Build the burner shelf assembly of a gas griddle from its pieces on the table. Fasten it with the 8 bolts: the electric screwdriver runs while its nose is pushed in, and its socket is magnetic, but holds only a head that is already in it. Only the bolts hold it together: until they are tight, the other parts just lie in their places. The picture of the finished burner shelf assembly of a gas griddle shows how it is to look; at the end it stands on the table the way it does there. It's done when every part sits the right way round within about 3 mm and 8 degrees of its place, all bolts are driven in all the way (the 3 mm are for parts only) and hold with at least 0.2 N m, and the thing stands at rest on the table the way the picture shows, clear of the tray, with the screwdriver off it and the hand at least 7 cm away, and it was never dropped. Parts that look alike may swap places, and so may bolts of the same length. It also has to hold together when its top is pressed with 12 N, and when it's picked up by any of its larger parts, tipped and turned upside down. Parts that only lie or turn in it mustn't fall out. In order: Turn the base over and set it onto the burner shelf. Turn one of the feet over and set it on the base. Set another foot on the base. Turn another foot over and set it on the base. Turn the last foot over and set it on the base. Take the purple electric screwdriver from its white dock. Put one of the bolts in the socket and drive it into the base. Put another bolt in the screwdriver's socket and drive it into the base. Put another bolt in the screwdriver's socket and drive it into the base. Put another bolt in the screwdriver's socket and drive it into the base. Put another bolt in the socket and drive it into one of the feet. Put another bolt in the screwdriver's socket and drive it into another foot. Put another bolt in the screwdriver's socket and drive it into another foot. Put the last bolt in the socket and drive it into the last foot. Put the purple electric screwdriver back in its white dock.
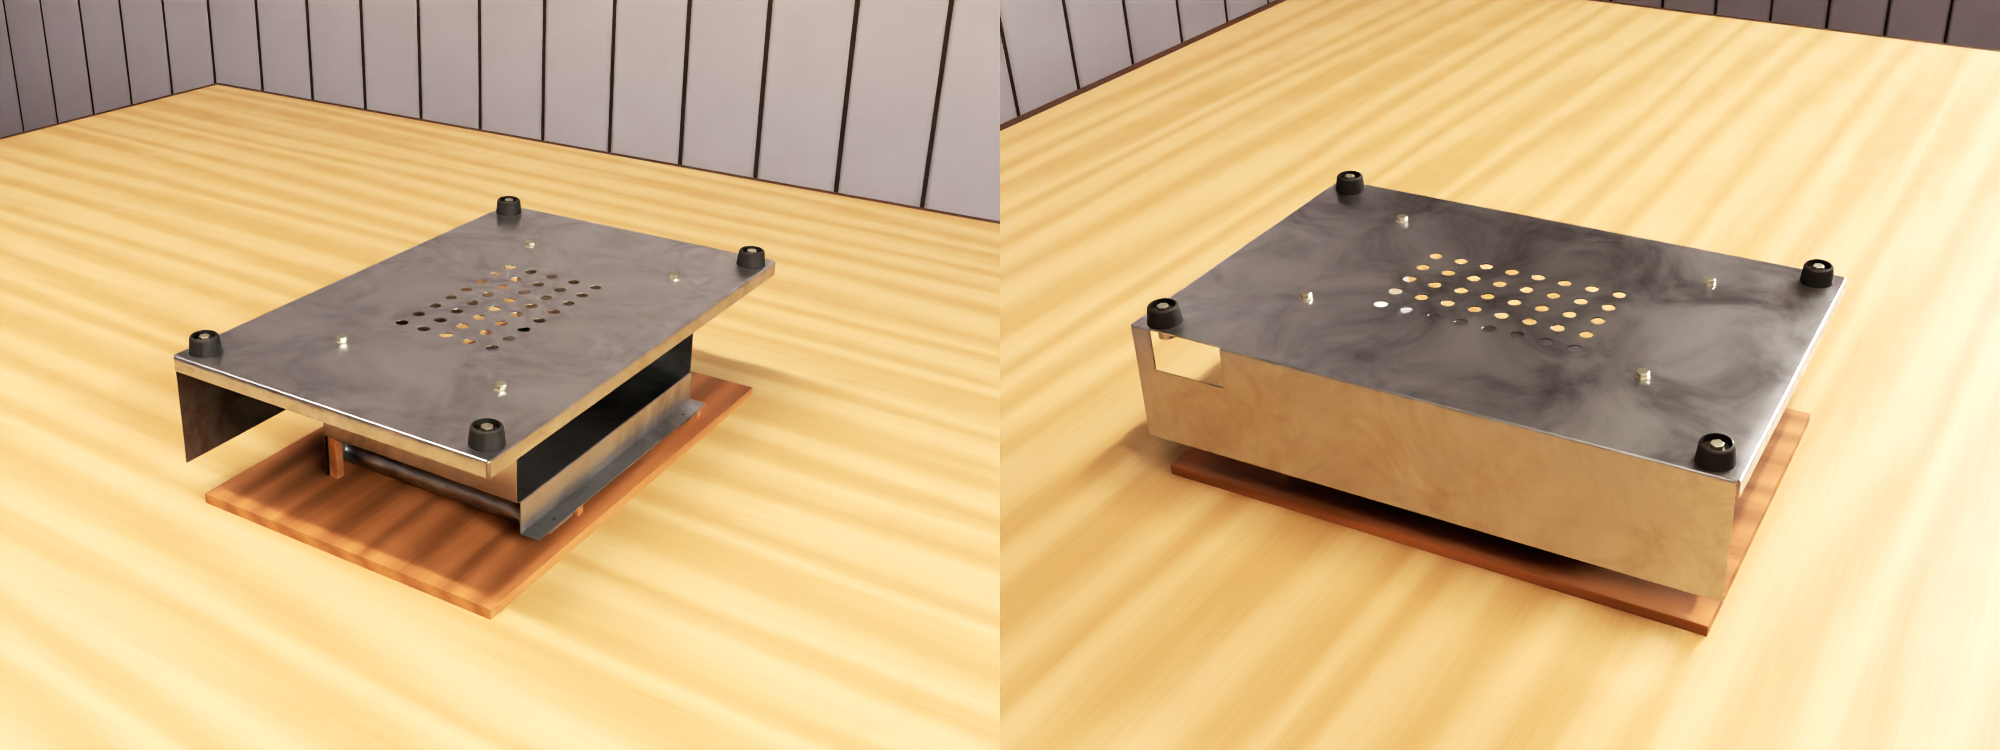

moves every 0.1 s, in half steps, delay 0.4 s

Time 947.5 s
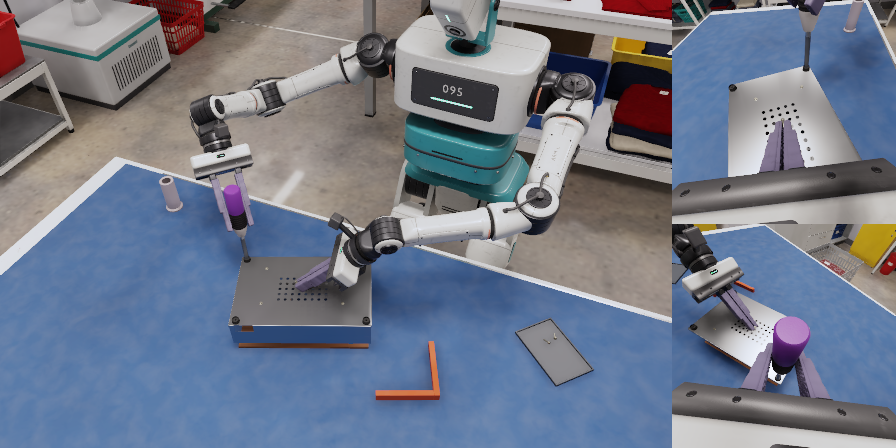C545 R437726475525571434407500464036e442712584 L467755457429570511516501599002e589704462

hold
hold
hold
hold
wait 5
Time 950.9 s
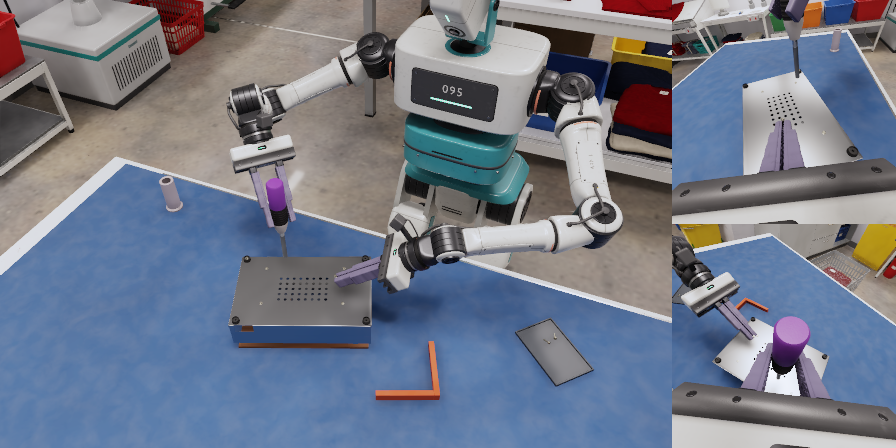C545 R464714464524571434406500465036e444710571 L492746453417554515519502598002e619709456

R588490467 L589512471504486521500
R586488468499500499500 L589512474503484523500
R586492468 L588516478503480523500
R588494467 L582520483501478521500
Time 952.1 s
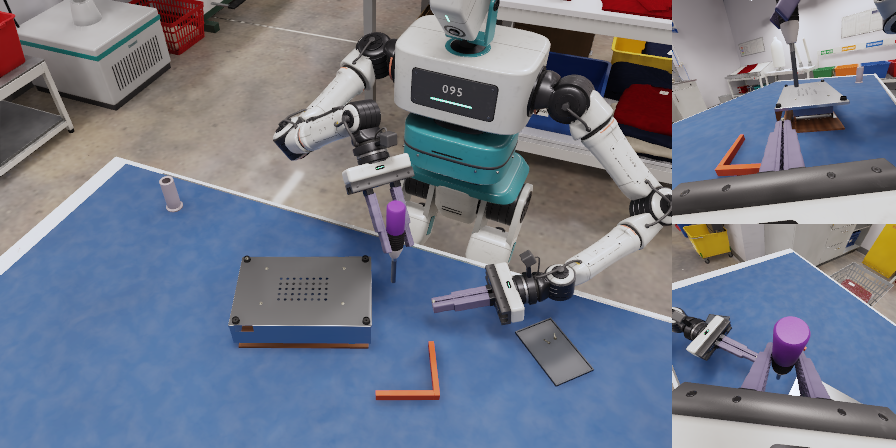C545 R524711441525571434406500465036e465708533 L540754440402515491491500600002e668731488

R524518490
R508518500
R501512501
hold
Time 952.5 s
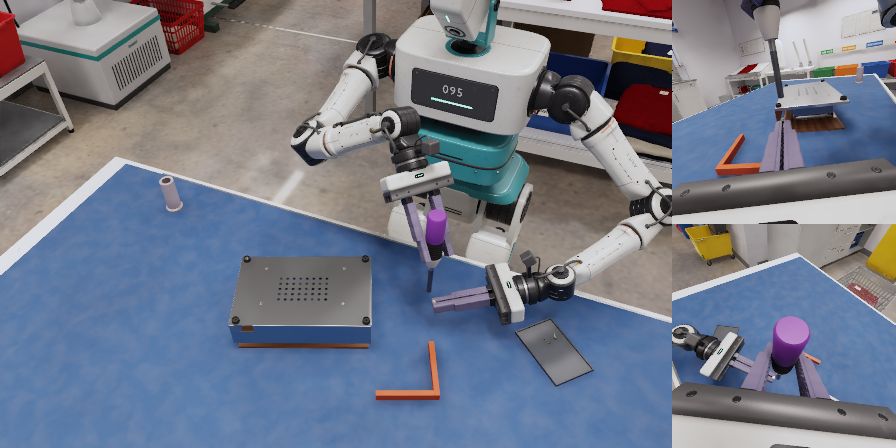C545 R541712435524571434406500465036e476704523 L540754440402515491491500600002e668731488

R500502503
R500502503
hold
hold
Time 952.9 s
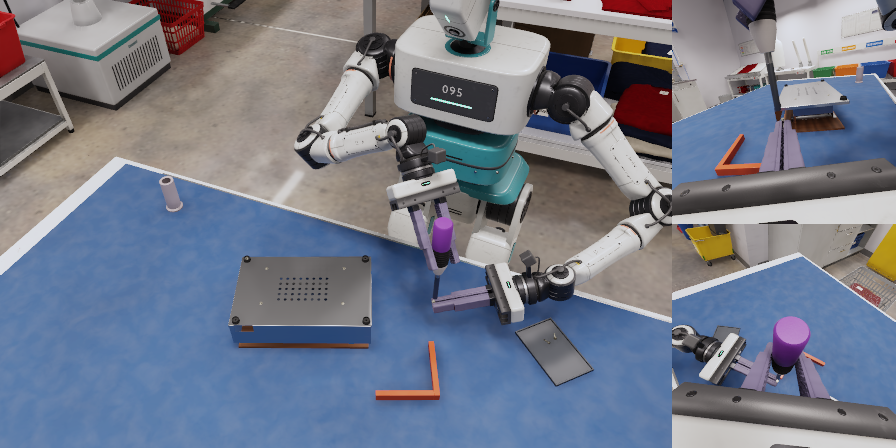C545 R543715434525571434406500465036e478707522 L540754440402515491491500600002e668731488

hold
hold
hold
hold
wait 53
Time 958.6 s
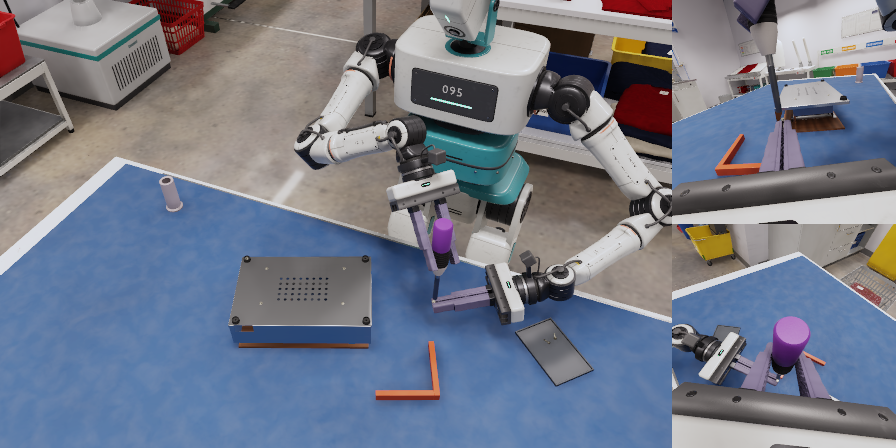C545 R543716434525571434406500465036e478707522 L540754440402515491491500600002e668731488

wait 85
L500498500501500496500
L503498497501500490500
L504500499500500486500
L504500499500500486500
L504500499501500490500
hold
hold
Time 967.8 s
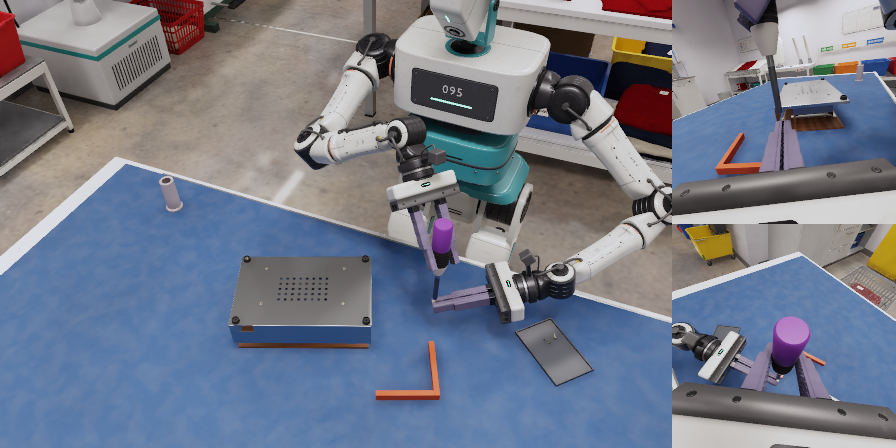C545 R543716434525571434406500465036e478707522 L540754440402519491491500600002e669728486

hold
hold
hold
hold
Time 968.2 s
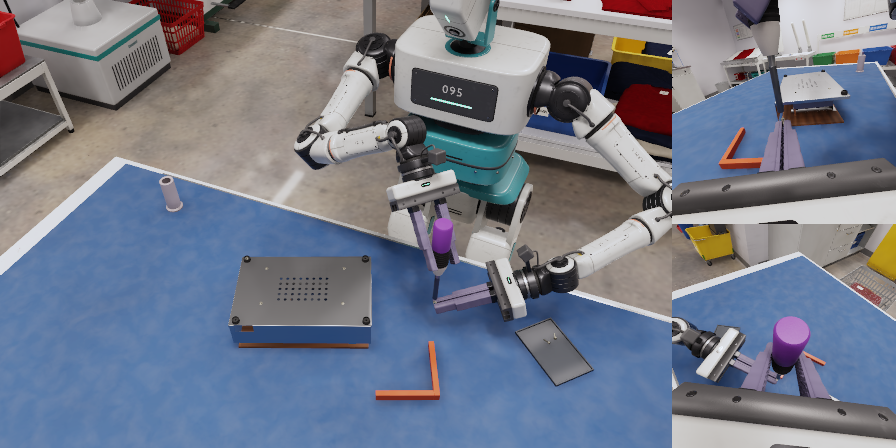C545 R543716434525571434406500465036e478707522 L541754440404526491491500600002e670722482

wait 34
R501502501
R501508501
R500514503
R500516503 L500498500
R501514501
R501510501
R500508503
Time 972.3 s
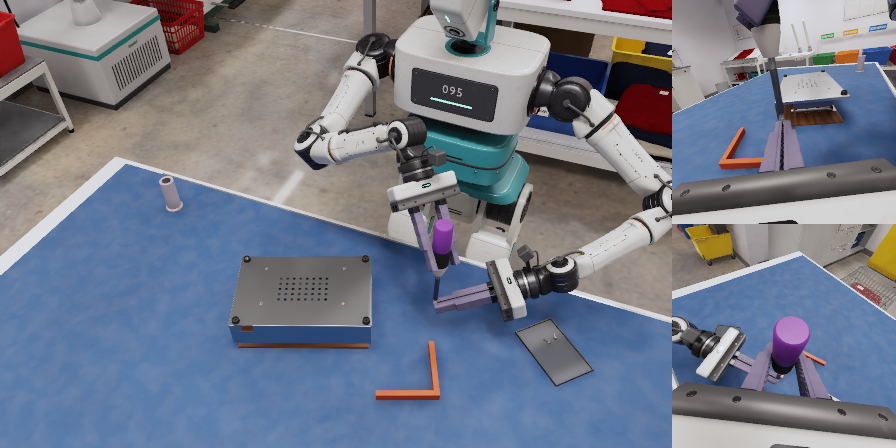C545 R543717434525571434406500465036e478708523 L541754440404526491491500600002e670722482

R499508501
R499508501
R500508500
R500508500
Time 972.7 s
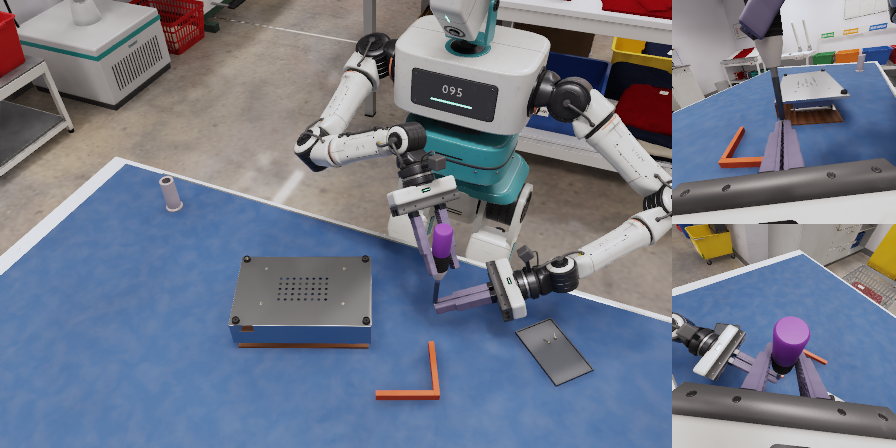C545 R543720435525571434406500465036e478710524 L541754440404526491491500600002e670722482

R501510501
hold
R501508501
R501508499
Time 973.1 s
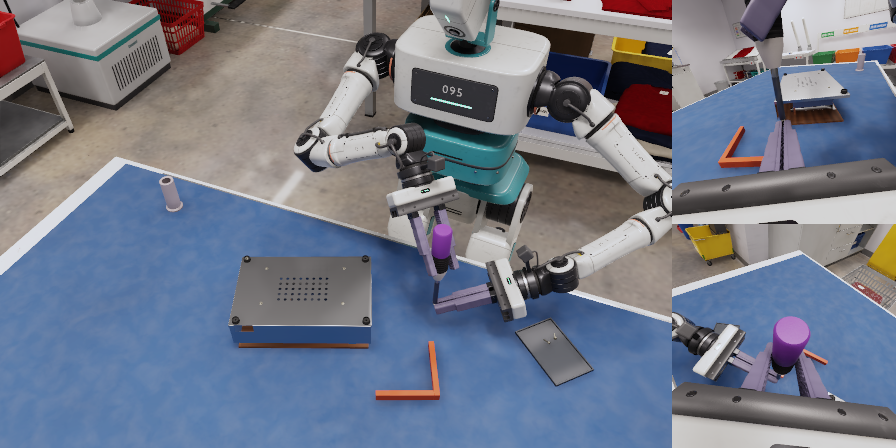C545 R543720435525570434406500465036e478710524 L541754440404527491491500600002e670722482

hold
hold
R500502503
R501500504
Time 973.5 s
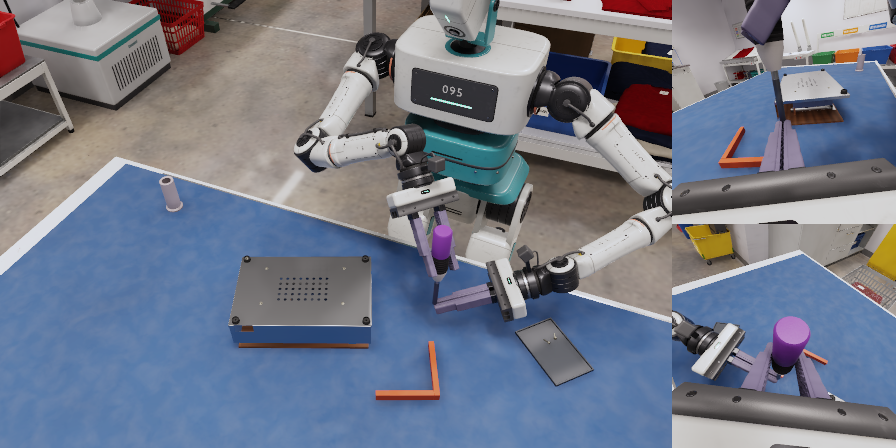C545 R543721435525570434406500465036e478710524 L541754440404527491491500600002e670722482

R503498503
R504498501
hold
R503500503
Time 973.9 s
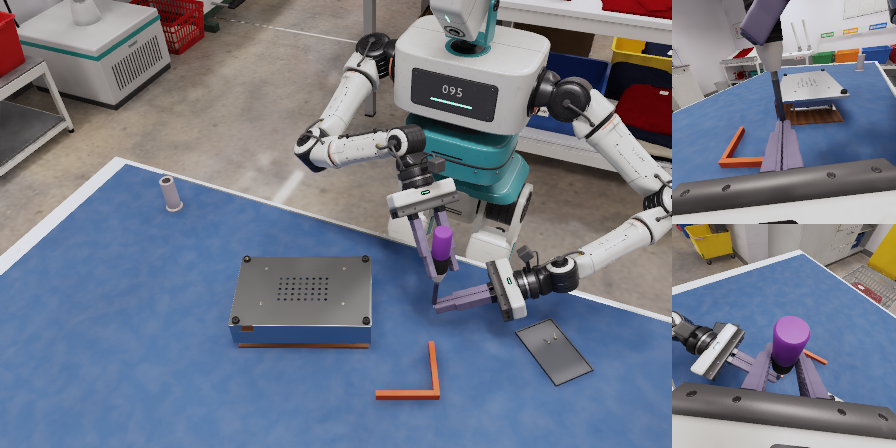C545 R543721434525570433406499465036e478710524 L541754440404527491491500600001e670722482

hold
hold
hold
hold
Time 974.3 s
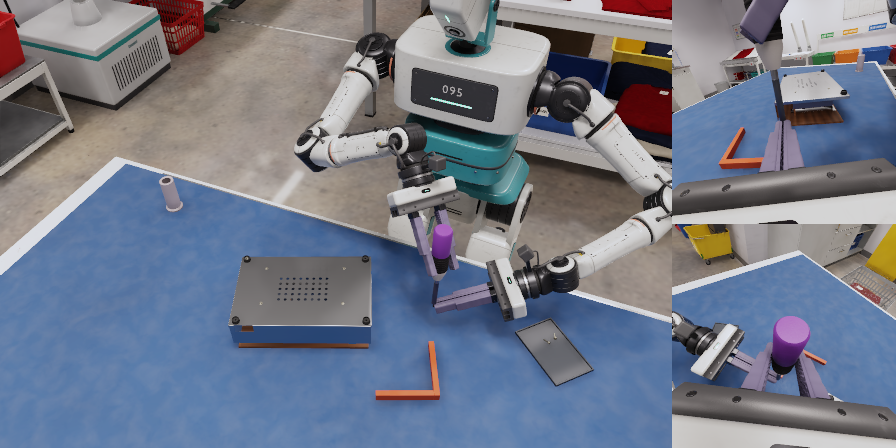C545 R543720435524570433406499465036e478710524 L541754440404526491491500600001e670722482

hold
hold
hold
hold
hold
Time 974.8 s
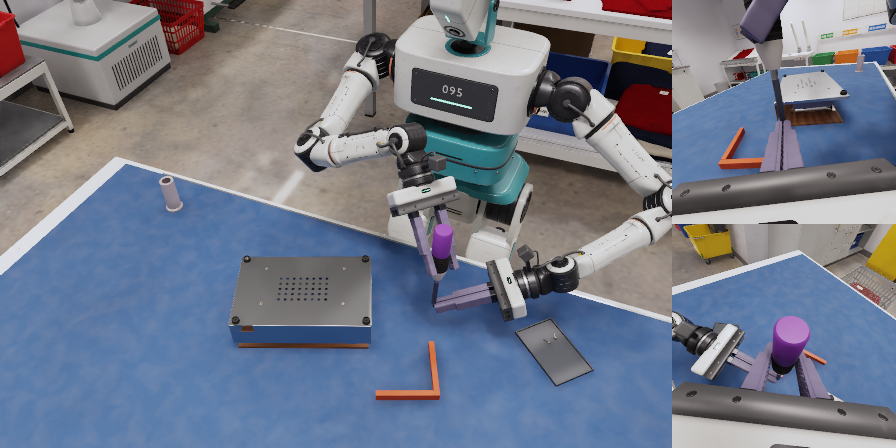C545 R543720435524570433406499465036e478710524 L541754440404526491491500600001e670722482

hold
hold
hold
hold
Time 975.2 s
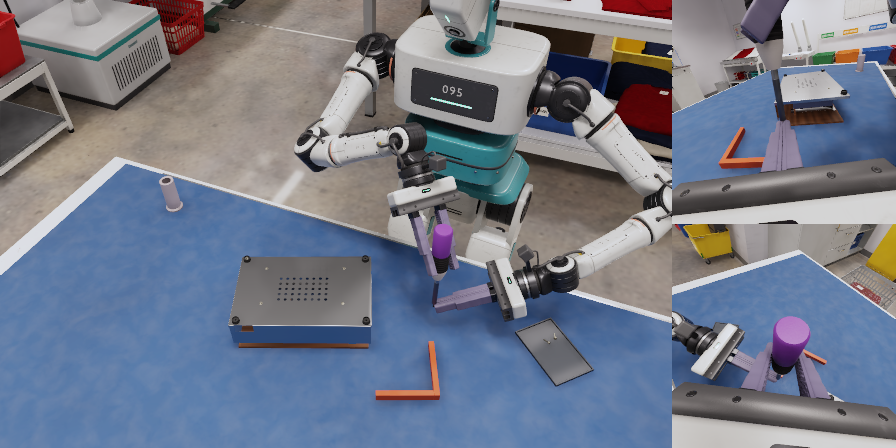C545 R543720435524571433406499465036e478710524 L541754440404526491491500600000e670722482

hold
L499498501
hold
hold
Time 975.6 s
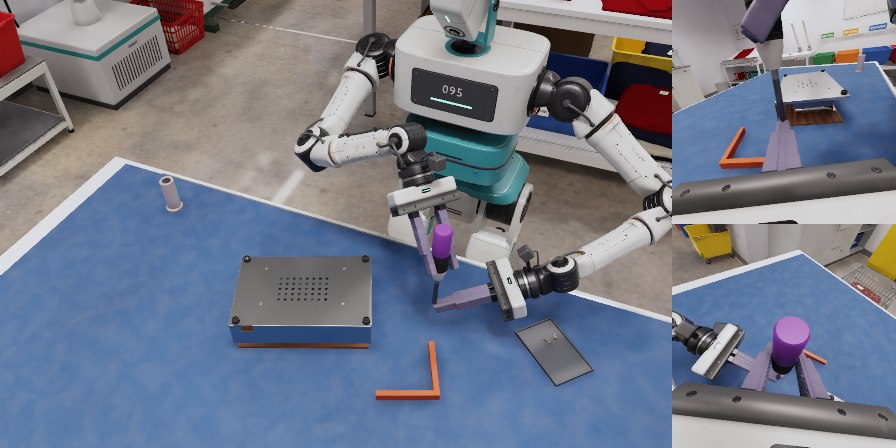C545 R543720435524571434406499465036e478710524 L541754440404526491491500600000e670722482

hold
hold
R501498501
R503494500
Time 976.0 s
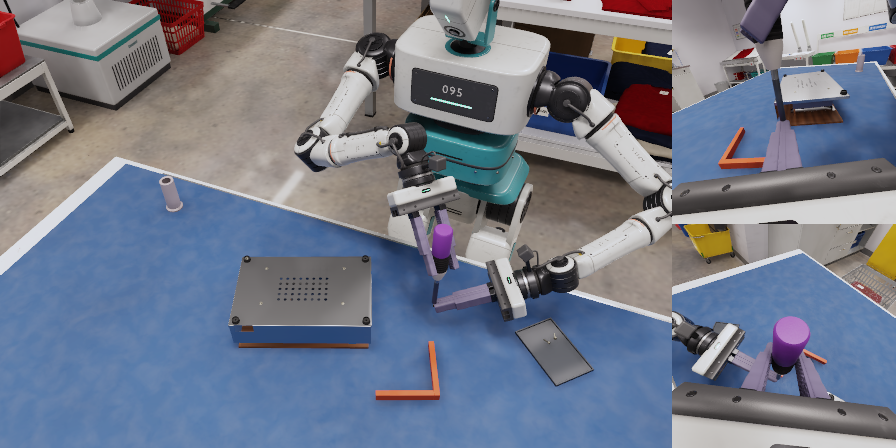C545 R543720435524571434406499465036e478710523 L541754440404526491491500600000e670722482

R503490500
R503482500
R503480500
R501480501
